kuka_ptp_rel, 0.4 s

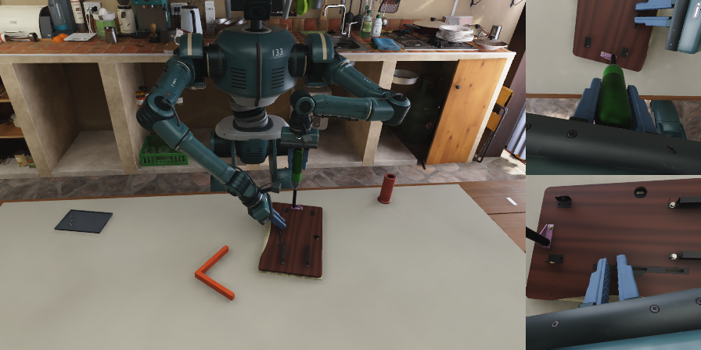R joints 82 16 -127 86 -58 15 -50, 428 51 791, 1 65 -76, 100 0 1, 12. L joints 71 37 -78 126 -102 99 73, 338 108 952, 0 1 -100, -22 -98 -1, 32. Torso joints 421. Base. Camera 1277 -111 1543, -83 10 -55, 10 99 2

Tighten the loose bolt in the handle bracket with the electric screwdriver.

L: PTP_REL {A1 -0.08, A2 0.35, A3 0.04, A4 0.38, A5 0.01, A6 0.00, A7 0.03}
L: GRIP(0.1)
